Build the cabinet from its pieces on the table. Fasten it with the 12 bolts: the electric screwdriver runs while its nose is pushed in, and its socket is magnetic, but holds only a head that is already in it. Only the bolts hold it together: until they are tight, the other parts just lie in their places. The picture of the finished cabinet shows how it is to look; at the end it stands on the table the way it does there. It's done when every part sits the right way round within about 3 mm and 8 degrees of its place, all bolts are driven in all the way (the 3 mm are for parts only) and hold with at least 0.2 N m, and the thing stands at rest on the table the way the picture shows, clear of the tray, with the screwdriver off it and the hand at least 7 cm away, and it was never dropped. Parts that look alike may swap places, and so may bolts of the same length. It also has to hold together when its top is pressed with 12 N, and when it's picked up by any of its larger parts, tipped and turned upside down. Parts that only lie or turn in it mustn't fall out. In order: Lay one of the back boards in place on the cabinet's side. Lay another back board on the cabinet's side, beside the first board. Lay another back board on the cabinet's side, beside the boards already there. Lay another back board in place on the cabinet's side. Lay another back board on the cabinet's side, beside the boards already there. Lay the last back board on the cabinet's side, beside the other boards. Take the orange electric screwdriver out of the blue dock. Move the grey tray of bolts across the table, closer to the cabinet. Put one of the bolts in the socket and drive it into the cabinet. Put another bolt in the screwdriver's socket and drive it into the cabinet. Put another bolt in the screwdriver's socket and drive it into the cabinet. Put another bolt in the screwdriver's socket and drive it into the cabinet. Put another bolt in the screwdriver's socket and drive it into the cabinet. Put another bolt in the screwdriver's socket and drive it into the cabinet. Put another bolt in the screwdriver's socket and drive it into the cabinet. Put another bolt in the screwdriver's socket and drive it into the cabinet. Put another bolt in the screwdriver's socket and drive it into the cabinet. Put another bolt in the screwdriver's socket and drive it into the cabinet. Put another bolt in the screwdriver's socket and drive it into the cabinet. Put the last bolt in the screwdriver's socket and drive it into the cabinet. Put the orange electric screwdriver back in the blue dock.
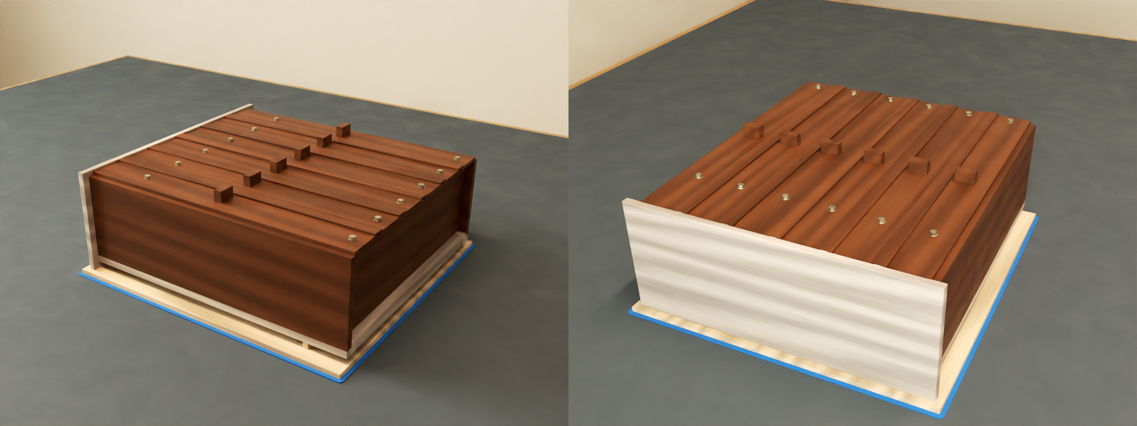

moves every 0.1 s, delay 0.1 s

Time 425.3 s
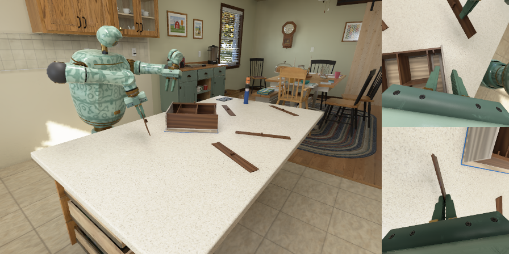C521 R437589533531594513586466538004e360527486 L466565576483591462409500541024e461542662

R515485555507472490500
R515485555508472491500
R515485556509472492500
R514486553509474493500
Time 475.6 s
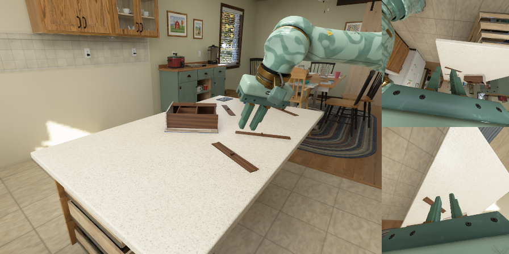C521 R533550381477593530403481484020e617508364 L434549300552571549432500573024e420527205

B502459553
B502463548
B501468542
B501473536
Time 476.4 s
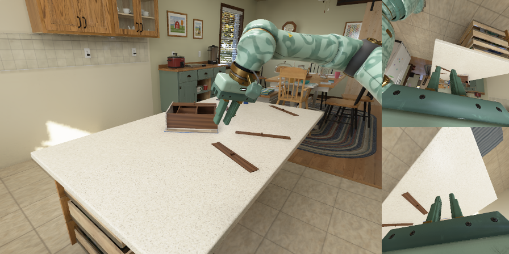C521 R519550389471593524409481463020e605508390 L440549288540571559417500556024e448527192

hold
hold
hold
hold
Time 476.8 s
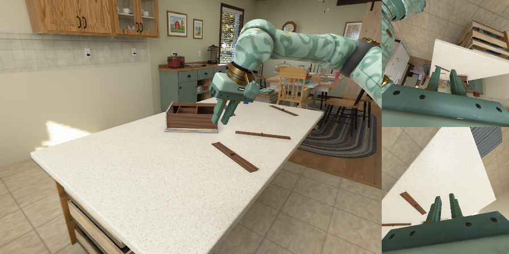C521 R519550388470593524409481462020e605508391 L440549287539571559417500556024e449527191

hold
hold
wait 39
B501498498
B503491494
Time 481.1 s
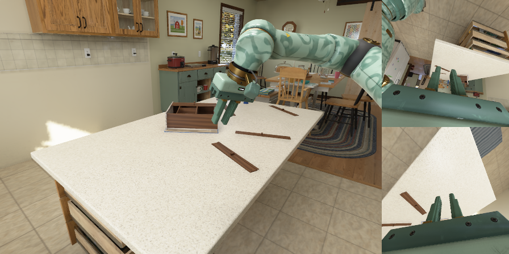C521 R519550389471593524409481462020e605508391 L440549288540570559417500556024e449527192

B506483488
B509475481
B512467475
B515459470
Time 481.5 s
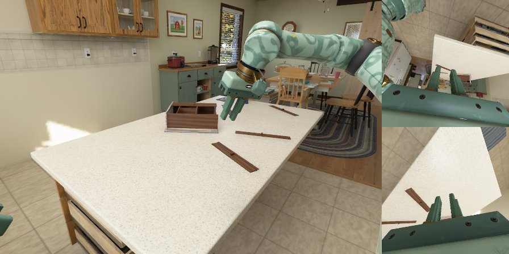C521 R530550402472593526407481467020e616508400 L446549306543570557420500560024e449527210

B517453465
B519446460
B520442457
B521438454
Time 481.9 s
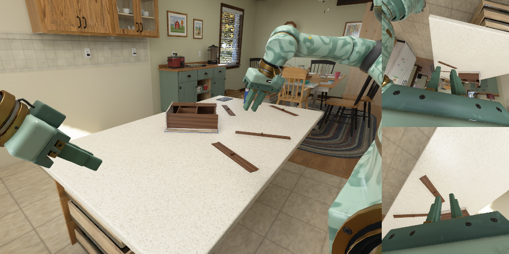C521 R556550429475593529404481478020e642508417 L461549343549570551428500569024e453527247

B521437453
B522435453
B523434452
B522436453
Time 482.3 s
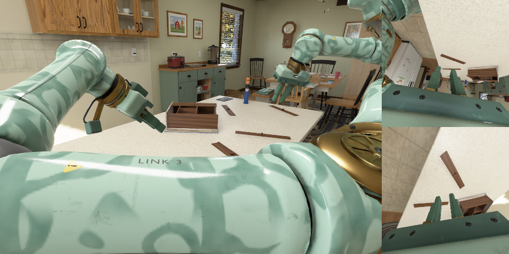C521 R592550458479593532402481492020e675508433 L486549386556571544439500579024e464527292

B521438455
B519443458
B518448461
B517453465
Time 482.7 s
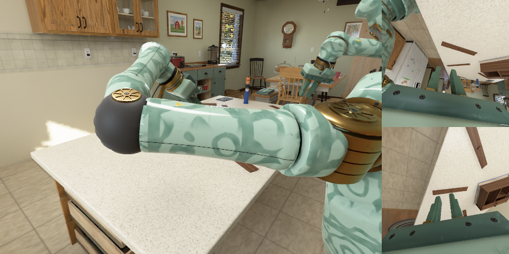C521 R628550479483593534402481505020e707508443 L514549421561571536449500586024e480527331

B514460470
B511468476
B509475482
B506484488
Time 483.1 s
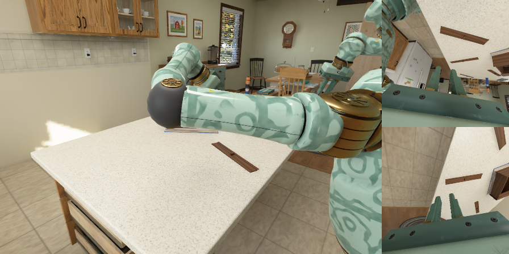C521 R650550489486593535403481512020e726508448 L532549440563571531456500590024e491527353

B503493494
hold
hold
hold
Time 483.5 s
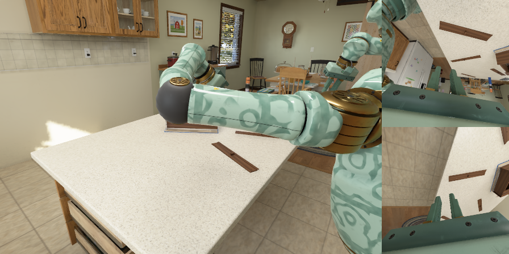C521 R653550490487593536403481513020e729508448 L534549442564571531457500590024e493527356

hold
hold
hold
hold
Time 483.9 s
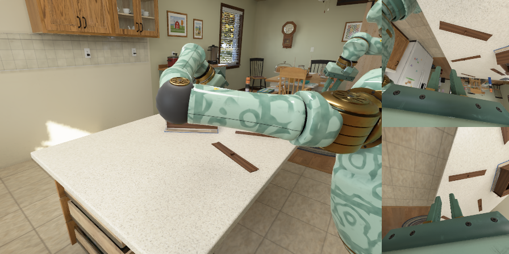C521 R653550490487593536403481513020e729508448 L534549443564571531457500590024e493527355

hold
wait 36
L501501501
L502505504
L504511509
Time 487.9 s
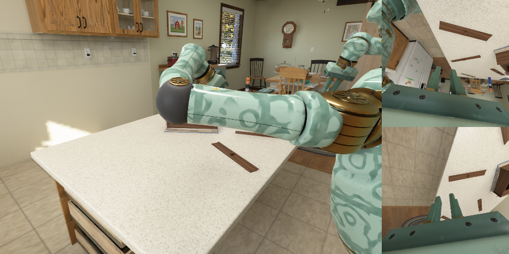C521 R653550490487593536403481513020e729508448 L535550443564571531457500590024e493527356

L508520516
L511528522
L513534527
L514537529
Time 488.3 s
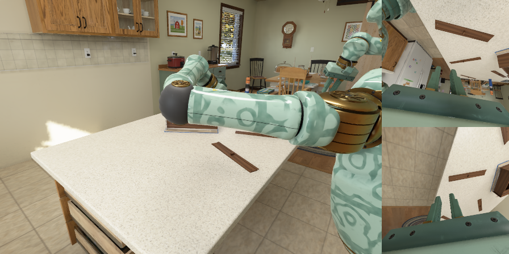C521 R653550490487593536403481513020e729508448 L539561452564571530457500590024e494531364

L514538530
L513538530
L513538530
L513536529
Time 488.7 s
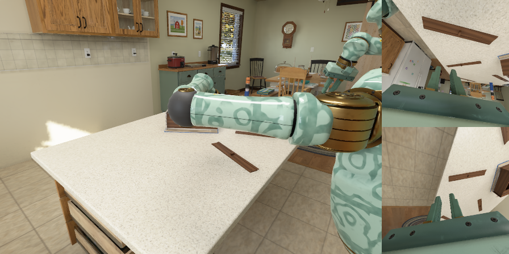C521 R653550490487593536403481513020e729508448 L545578465564571530457500590024e498537377

L512532526
L509527522
L505519515
L502511508
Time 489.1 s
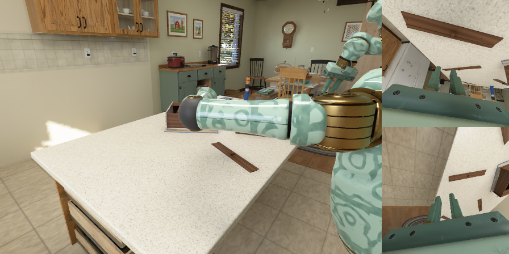C521 R653550490487593535403481513020e729508448 L549590475564571530457500590024e503543387

L501504503
hold
L500499500500499500500
hold
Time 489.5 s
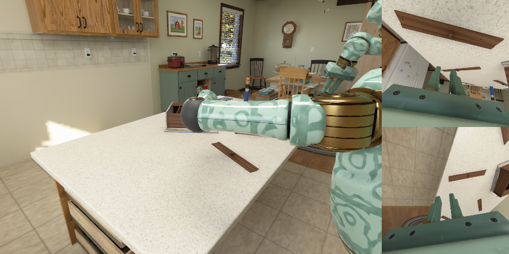C521 R653550490487593536403481513020e729508448 L550591476564571531457500590024e504544387

hold
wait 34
L500503500
L500511500
L500522499e502507501
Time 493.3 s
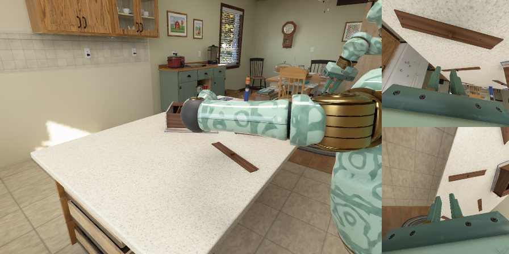C521 R653550490487593536403481513020e729508448 L549592476564571531456500590024e504545388

L499533497
L499539496
L499540497
L499535498
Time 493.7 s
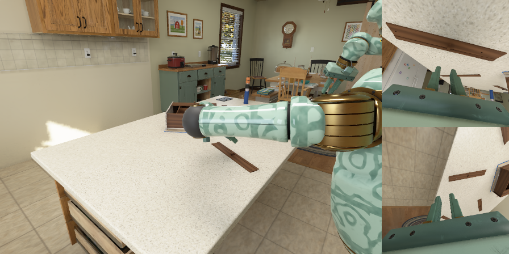C521 R653550490487593535403481513020e729508448 L549607475564570531457500590024e506552388

L499526499
L499517499
L499510500
L500505500
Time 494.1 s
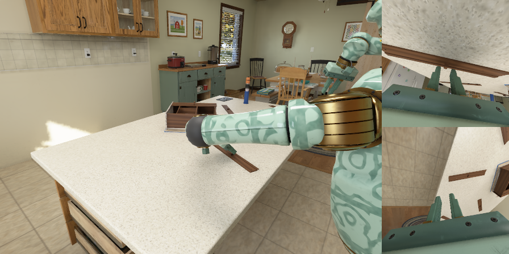C521 R653550490487593535403481513020e729508448 L549617475564570531457500590024e508557389

hold
hold
L500499499500500500476
hold
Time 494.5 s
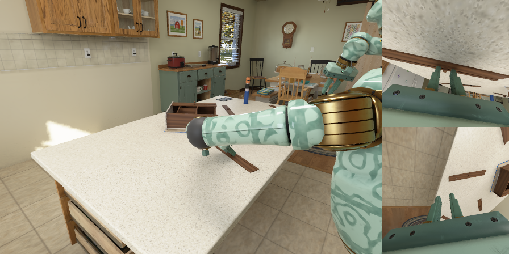C521 R653550490487593535403481513020e729508448 L549618475564570531456500590024e508557389

hold
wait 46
L500498500
L500495499
L500488499
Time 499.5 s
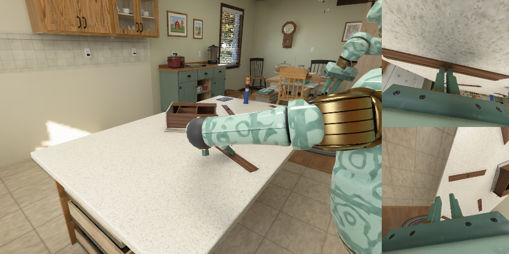C521 R653550490487593535403481513020e729508448 L549618475564570531456500590007e507557389

L498480498
L491475496500497500500
L482472493500493500500
L469475490500489500500
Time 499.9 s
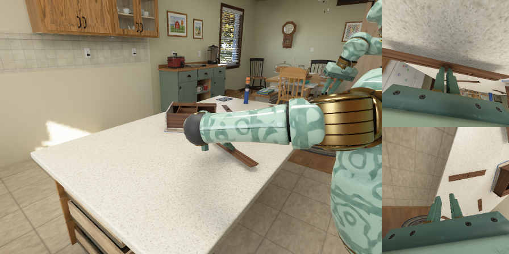C521 R653550490487593535403481513020e729508448 L546609474562571533453500588007e503551384

L457480488500485500500
L450483486500483500500e484485467
L448485485500483500500
L447486484500483500500
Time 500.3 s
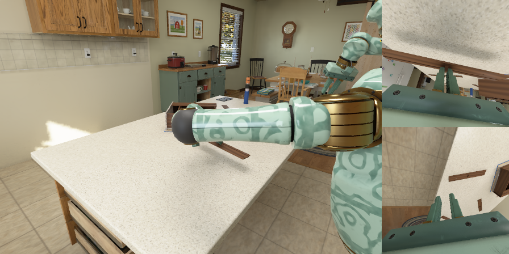C521 R653550490487593535403481513020e729508448 L527600469553571546435500576007e496545371

L446487484500482500500
L447487485500482500500
L448487486500482500500
L449486485500482501500
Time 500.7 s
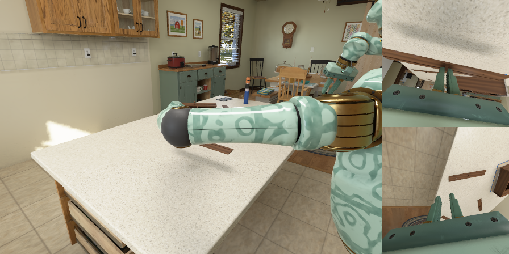C521 R653550490487593535403481513020e729508448 L504595462539571559417500556007e493542359

L449486483500482501500
L449486483500482500500
L449485484500482500500
L447485484500482501500e499491488
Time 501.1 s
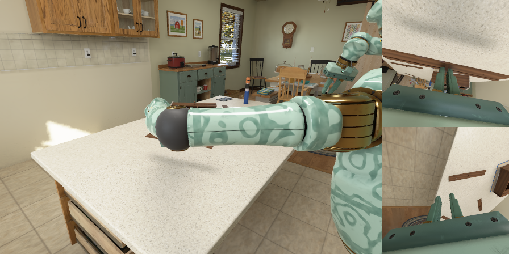C521 R653550490487593536403481513020e729508448 L481589456522571567405500531007e492539350

L447486484500482501500
L448485483500482500500
L447485482500482500500
L449487482500483501500
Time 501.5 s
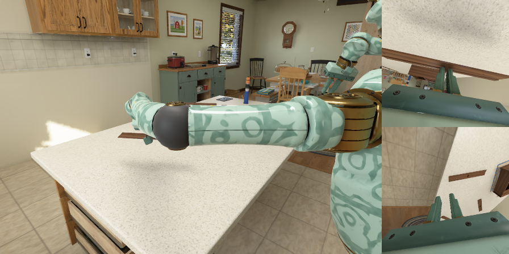C521 R653550490487593535403481513020e729508448 L458583449503571570400500505007e492537347

L453488484500484501500
L463490488500487501500
L477494492500492501500
L489497496500496501500
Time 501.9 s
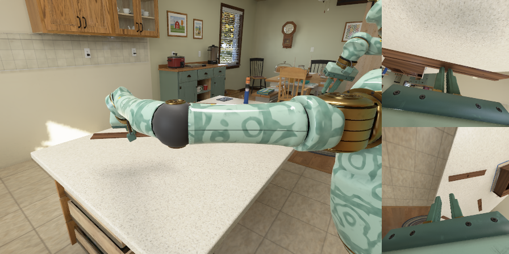C521 R653550490487593536403481513020e729508448 L440578443488571570401499484007e492536349

hold
L500499500
hold
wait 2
B502499499
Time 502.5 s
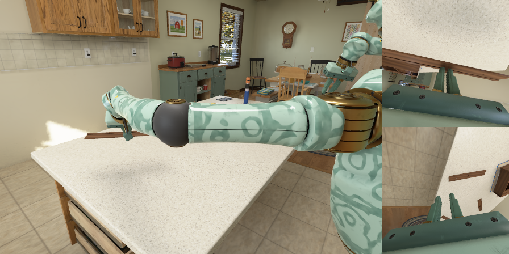C521 R653550490487593535403481513020e729508448 L438578442486571569402499482007e492536349

B504498498
B505496498
B507495497
B509494496
